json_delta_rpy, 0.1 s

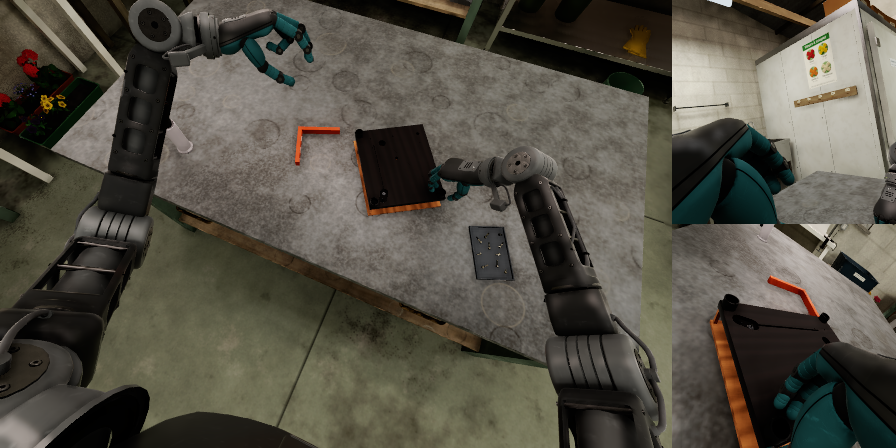R 646 -100 70, 0 -1 -100, 26 97 -1, 35, tips 15 22 124, 24 73 125, 7 71 125, -10 41 64. L 608 272 354, 15 -69 -71, -72 42 -56, 38, tips 15 -20 125, 24 -73 125, 6 -74 125, -10 -40 66. Base. Camera 211 22 737, 33 14 -93, 40 -92 0

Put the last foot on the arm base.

{"right": {"position": {"x": 0.5, "y": -0.2, "z": 2.7}, "grip": 0.35, "index": {"index_x": -0.5, "index_y": -1.0, "index_z": 0.0}}}
